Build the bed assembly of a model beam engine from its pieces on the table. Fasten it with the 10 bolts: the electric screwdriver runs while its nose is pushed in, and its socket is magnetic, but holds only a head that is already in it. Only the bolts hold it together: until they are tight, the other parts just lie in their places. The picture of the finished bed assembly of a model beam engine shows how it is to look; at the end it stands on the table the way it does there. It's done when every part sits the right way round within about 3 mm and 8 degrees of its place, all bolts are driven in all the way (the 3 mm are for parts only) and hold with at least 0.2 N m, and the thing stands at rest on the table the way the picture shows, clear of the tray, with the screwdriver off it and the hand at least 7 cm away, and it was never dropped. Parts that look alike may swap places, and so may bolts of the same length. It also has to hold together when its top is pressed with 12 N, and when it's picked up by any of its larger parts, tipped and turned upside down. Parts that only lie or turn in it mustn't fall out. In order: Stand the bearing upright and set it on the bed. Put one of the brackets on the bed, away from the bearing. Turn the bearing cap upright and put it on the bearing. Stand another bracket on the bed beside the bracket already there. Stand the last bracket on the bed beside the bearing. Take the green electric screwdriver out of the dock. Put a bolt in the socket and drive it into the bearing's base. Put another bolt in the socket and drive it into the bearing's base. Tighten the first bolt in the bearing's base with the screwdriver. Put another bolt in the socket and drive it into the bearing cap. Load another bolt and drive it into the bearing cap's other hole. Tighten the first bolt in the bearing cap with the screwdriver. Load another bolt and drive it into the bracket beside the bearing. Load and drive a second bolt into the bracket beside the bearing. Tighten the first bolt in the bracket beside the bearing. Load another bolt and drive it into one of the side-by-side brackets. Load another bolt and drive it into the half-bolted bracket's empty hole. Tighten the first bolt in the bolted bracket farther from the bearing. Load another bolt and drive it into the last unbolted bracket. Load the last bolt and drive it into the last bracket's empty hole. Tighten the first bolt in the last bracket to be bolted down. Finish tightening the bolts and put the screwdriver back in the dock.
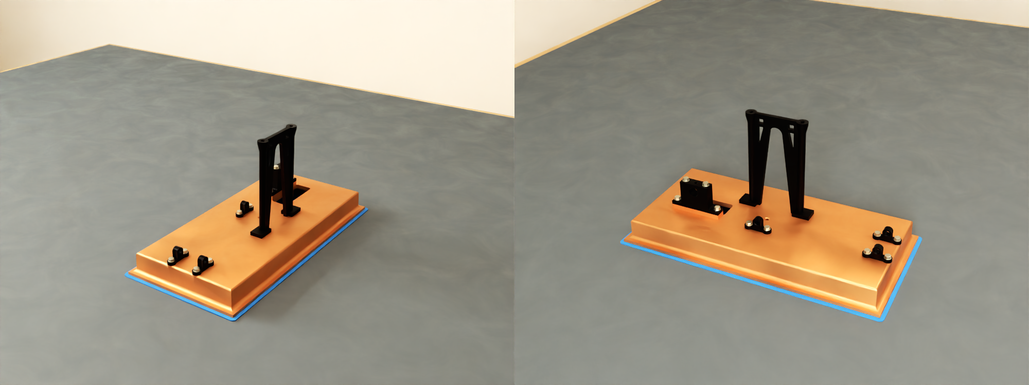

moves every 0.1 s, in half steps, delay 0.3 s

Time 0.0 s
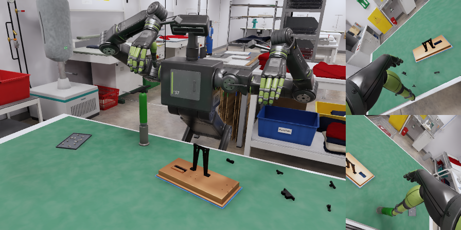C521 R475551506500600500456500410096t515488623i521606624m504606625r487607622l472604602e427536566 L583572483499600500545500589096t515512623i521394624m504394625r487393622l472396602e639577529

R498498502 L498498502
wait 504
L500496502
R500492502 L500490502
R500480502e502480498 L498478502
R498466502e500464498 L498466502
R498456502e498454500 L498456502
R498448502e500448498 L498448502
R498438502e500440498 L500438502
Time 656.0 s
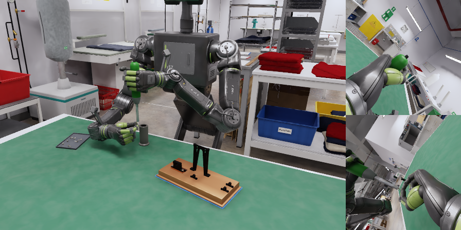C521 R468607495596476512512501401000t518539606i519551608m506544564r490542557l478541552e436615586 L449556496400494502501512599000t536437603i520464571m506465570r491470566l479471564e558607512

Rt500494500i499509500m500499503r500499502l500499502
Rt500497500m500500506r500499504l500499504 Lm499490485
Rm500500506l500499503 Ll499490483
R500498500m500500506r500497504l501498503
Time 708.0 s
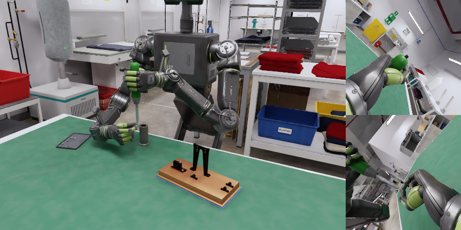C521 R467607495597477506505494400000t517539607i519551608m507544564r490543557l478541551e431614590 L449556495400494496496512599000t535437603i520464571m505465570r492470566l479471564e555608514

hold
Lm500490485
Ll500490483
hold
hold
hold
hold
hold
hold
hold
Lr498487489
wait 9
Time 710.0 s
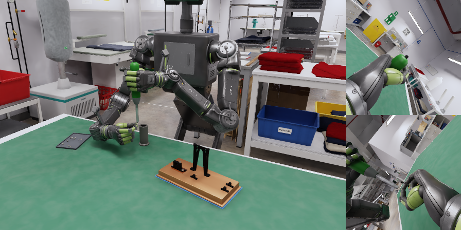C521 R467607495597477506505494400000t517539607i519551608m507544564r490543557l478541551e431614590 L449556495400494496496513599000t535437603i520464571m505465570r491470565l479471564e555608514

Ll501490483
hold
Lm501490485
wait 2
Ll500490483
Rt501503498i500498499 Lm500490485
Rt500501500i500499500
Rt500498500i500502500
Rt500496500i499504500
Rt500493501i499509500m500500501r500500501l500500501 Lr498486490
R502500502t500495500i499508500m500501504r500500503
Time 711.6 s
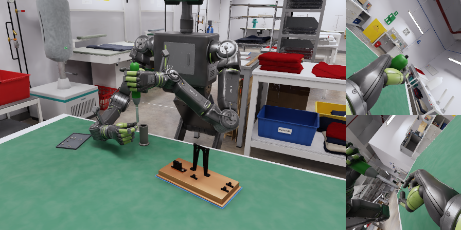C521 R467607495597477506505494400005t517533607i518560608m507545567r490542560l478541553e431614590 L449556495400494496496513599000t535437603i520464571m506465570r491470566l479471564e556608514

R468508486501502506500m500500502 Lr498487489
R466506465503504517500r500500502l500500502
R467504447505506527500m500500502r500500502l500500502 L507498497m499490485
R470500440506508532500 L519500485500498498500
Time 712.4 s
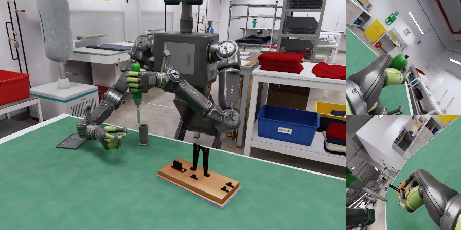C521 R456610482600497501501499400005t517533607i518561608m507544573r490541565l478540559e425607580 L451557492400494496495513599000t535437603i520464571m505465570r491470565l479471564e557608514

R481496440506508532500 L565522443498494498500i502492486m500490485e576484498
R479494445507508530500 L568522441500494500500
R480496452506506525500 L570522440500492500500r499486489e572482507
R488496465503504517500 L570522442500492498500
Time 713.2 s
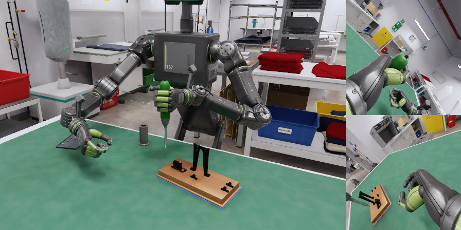C521 R447612457593537493490507401005t517533607i518561608m507543574r490540566l479539560e422586557 L481568464401494486485513598000t535437603i520464571m505465570r491470565l478471564e591603516

L507522497
L499510504m501490485
hold
Ll501490483
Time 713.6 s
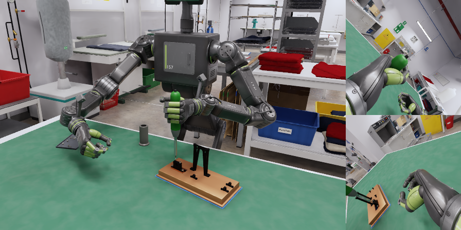C521 R447612456592538493489507401005t517533607i518561608m507543574r490540566l479539560e422586557 L487574458401494484484512598000t535437603i520464571m505465570r491470565l478471564e595603519

L500496502
hold
hold
Lm500490485l500490483
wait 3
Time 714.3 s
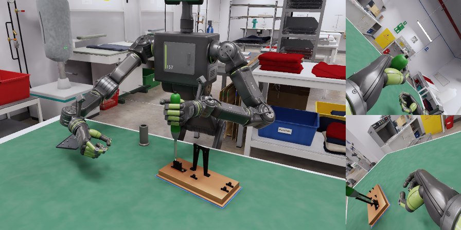C521 R447612456592538493489507401005t517533607i518561608m507543574r490540566l479539560e422586557 L486575458401494484483512598000t535437603i520464571m506465570r491470565l479471564e594605521

hold
Lr498487489
hold
Lm500490485
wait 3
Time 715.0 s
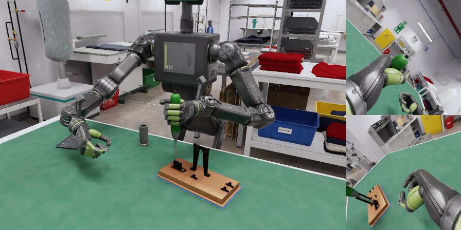C521 R447612456592538493489507401005t517533607i518561608m507543574r490540566l479539560e422586557 L486575458401494484483512598000t535437603i520464571m506465570r491470565l479471564e594605521

hold
Lm499490485
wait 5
L497498506m500490484
L495500505l499490483
L497500506
L499500504
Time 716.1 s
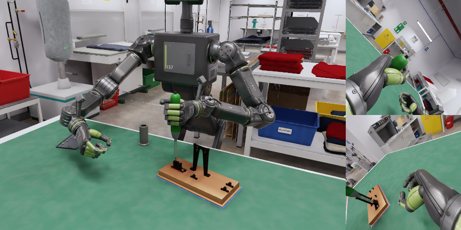C521 R447612456592538493489507401005t517533607i518561608m507543574r490540566l479539560e422586557 L486575458401494484483512598000t535437603i520464571m505465570r491470565l479471564e594605521

L499500504m500490485l500490483
L499504504
hold
Lm501490485
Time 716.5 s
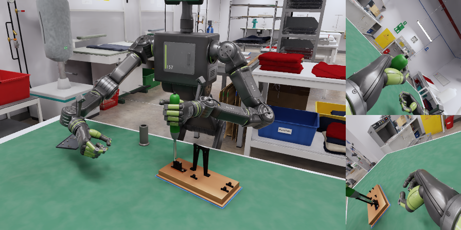C521 R447612456592538493489507401005t517533607i518561608m507543574r490540566l479539560e422586557 L486576459401494484483512598000t535437603i520464571m505465570r491470565l478471564e594606522

hold
hold
hold
hold
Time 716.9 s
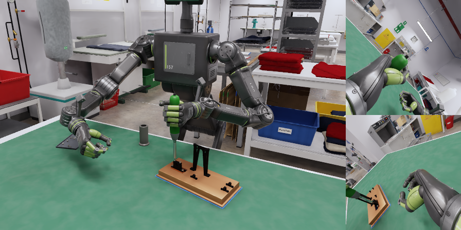C521 R447612456592538493489507401005t517533607i518561608m507543574r490540566l479539560e422586557 L486577459401494484483512598000t535437603i520464571m505465570r491470565l478471564e593606522

hold
Lm500490485
hold
Ll501490483
hold
Li502493485r499486490
Ll500490483
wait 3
Lr498487489
hold
L501500504
L501502504m500490485
L501502504
hold
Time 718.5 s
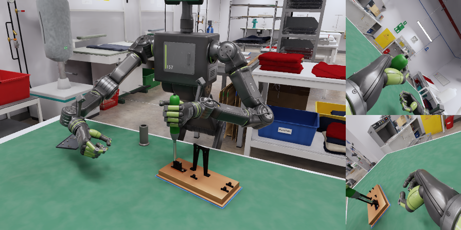C521 R447612456592538493489507401005t517533607i518561608m507543574r490540566l479539560e422586557 L486577459401494484483512598000t536437603i520464571m506465570r491470565l479471564e594606522

L500498502i501493485
L500498502m499490485
L500500502
L500502502
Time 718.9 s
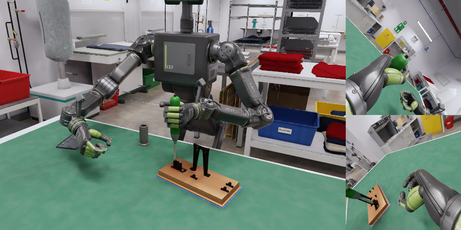C521 R447612456592538493489507401005t517533607i518561608m507543574r490540566l479539560e422586557 L486578459401494484483512598000t536437603i520464571m506465570r491470565l479471564e593607523

hold
hold
Lm500490485
hold
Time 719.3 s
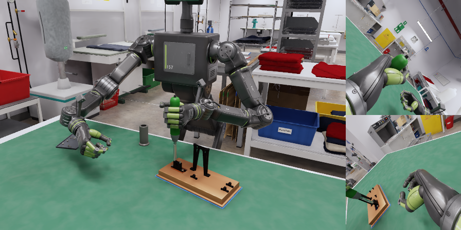C521 R447612456592538493489507401005t517533607i518561608m507543574r490540566l479539560e422586557 L486578459401494484483512598000t535437603i520464571m505465570r491470565l479471564e593607524

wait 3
L500500502
L498500502i501493484
L496502501
L496502501m500490485
L498502502
R500498502 L498504502
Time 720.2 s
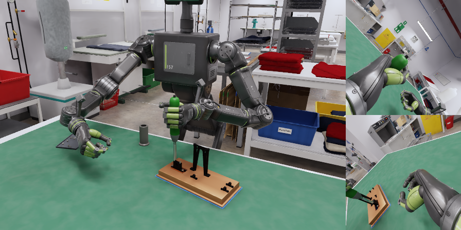C521 R447612456592538493489507401005t517533607i518561608m507543574r490540566l479539560e422586557 L486578459401495484483513598000t535437603i520464571m505465570r491470565l479471564e593607523

hold
hold
L500502502
hold
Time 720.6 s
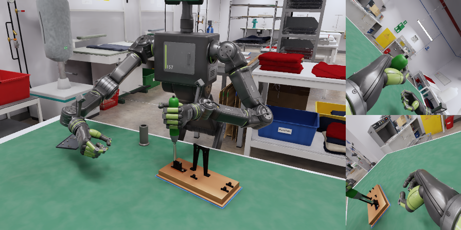C521 R447612457592538493489507401005t517533607i518561608m507543574r490540566l479539560e422586557 L485579459401496484483513598000t535437603i520464571m505465570r491470565l479471564e593607523

L501504504l499490483
Lm501490485
hold
L500502502i501492485l500490483
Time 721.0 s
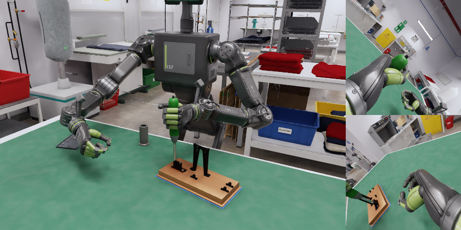C521 R447612457592538493489507401005t517533607i518561608m507543574r490540566l479539560e422586557 L485579459401496484483513598000t535437603i520464571m505465570r491470565l479471564e593607523

hold
hold
Lm500490485
hold
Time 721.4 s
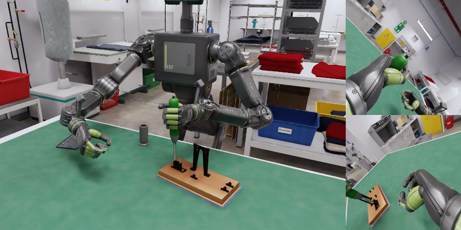C521 R447612457592538493489507401005t517533607i518561608m507543574r490540566l479539560e422586557 L485579459401496484484513598000t535437603i520464571m506465570r491470565l478471564e593607523

hold
hold
hold
L500502502m500490485l500490483
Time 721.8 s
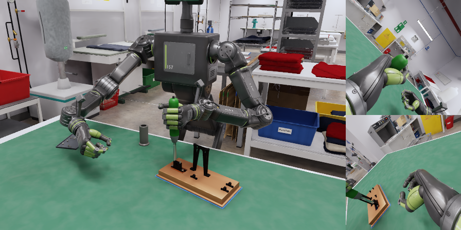C521 R447612456592538493489507401005t517533607i518561608m507543574r490540566l479539560e422586557 L485579459401496484483513598000t535437603i520464571m506465570r491470565l479471564e593607523

hold
hold
hold
Lm499490485
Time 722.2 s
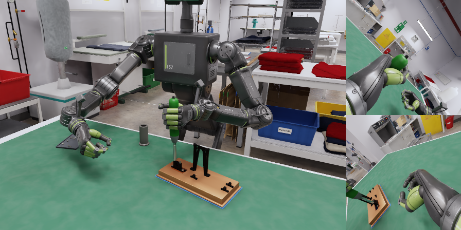C521 R447612456592538493489507401005t517533607i518561608m507543574r490540566l479539560e422586557 L485579459401496484483513598000t535437603i520464571m506465570r491470565l479471564e593607523

hold
L500502502
hold
L500502502
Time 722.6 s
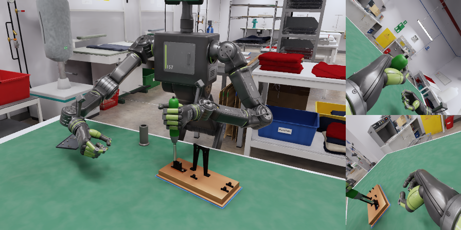C521 R447612457592538493489507401005t517533607i518561608m507543574r490540566l479539560e422586557 L485579459401496484483513598000t535437603i520464571m506465570r491470565l479471564e593607523

hold
L500504502
Lm500490485
hold
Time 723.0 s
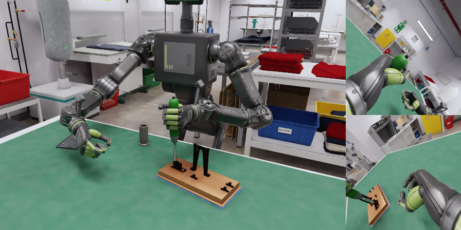C521 R447612457592538493489507401005t517533607i518561608m507543574r490540566l479539560e422586557 L485580459401496484483513598000t535437603i520464571m505465570r491470565l479471564e593607523

hold
L499502504
hold
Li502492485l501490483
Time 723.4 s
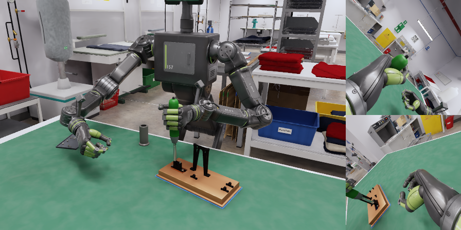C521 R447612457592538493489507401005t517533607i518561608m507543574r490540566l479539560e422586557 L485580459401496484483513598000t535437603i520464571m505465570r491470565l479471564e593607523

L500502502
Lm500490485
Ll500490483
L500502502
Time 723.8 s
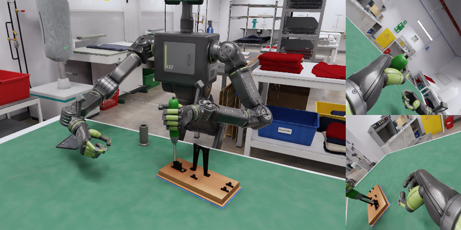C521 R447612456592538493489507401005t517533607i518561608m507543574r490540566l479539560e422586557 L485580459401496484483513598000t535437603i520464571m505465570r491470565l479471564e593607524

hold
hold
L500502502
hold
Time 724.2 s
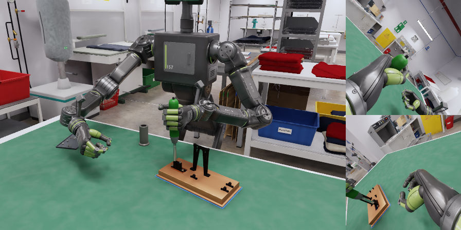C521 R447612456592538493489507401005t517533607i518561608m507543574r490540566l479539560e422586557 L485580459401496484483513598000t536437603i520464571m505465570r491470565l479471564e593607524

Li501492485
L500504502
hold
hold
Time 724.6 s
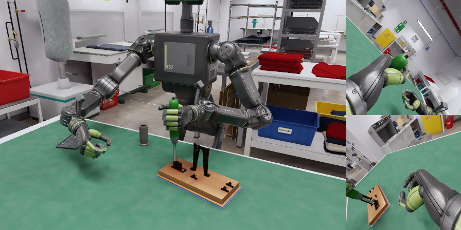C521 R447612457592538493489507401005t517533607i518561608m507543574r490540566l479539560e422586557 L485580459401496484483513598000t536437603i520464571m505465570r491470565l479471564e593607524

Lm501491484
L500502502499500504500
hold
hold
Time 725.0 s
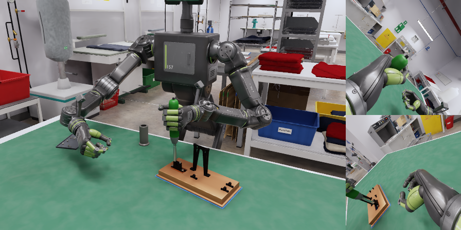C521 R447612457592538493489507401005t517533607i518561608m507543574r490540566l479539560e422586557 L485580459401496484483513598000t535437603i520464571m505465570r491470566l479471564e592608524

Lm500490484
hold
hold
Ll499490483
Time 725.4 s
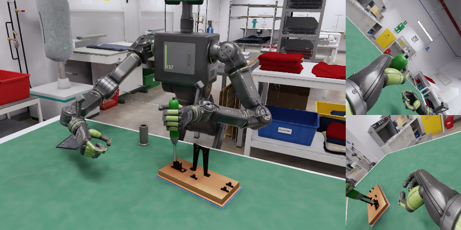C521 R447612457592538493489507401005t517533607i518561608m507543574r490540566l479539560e422586557 L485580459401496483483513598000t535437603i520464571m506465570r491470565l479471564e592608524

Lr499487489
hold
Ll500490483
Lm500490484
L499498504r498487489
L499496504
L500496502m499490485
hold
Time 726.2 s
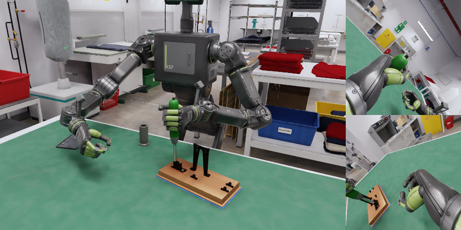C521 R447612457592538493489507401005t517533607i518561608m507543574r490540566l479539560e422586557 L485580459401496483483513598000t535437603i520464571m506465570r491470565l479471564e592608524

hold
L499500504
L497504504
hold
L498504502
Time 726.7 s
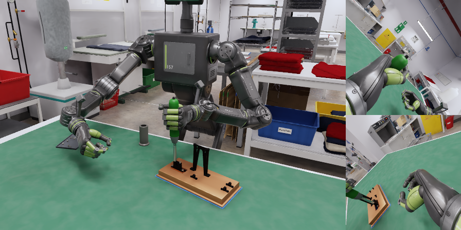C521 R447612456592538493489507401005t517533607i518561608m507543574r490540566l479539560e422586557 L485580459402495483483513598000t535437603i520464571m505465570r491470565l479471564e592608524

Li501493484m500491484
hold
hold
hold
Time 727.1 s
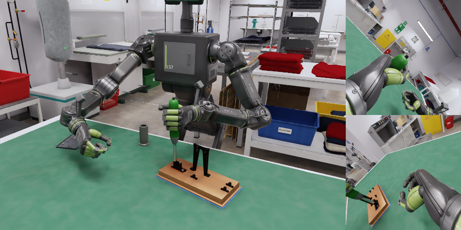C521 R447612457592538493489507401005t517533607i518561608m507543574r490540566l479539560e422586557 L485580459402496483483513598000t535437603i520464571m505465570r491470565l479471564e592608524

hold
hold
Lm500490484
hold
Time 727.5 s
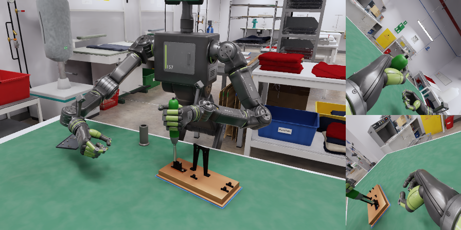C521 R447612457592538493489507401005t517533607i518561608m507543574r490540566l479539560e422586557 L485580459401496483483513598000t535437603i520464571m505465570r491470565l479471564e592608524

hold
L500500502
L502494502
L504492503
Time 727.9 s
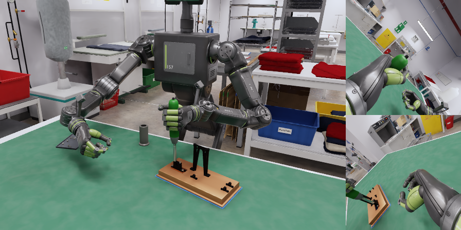C521 R447612457592538493489507401005t517533607i518561608m507543574r490540566l479539560e422586557 L485580459401496483483513598000t535437603i520464571m505465570r491470565l479471564e592608524

L504492503
L504492503
L501488504m501490485
L501484504
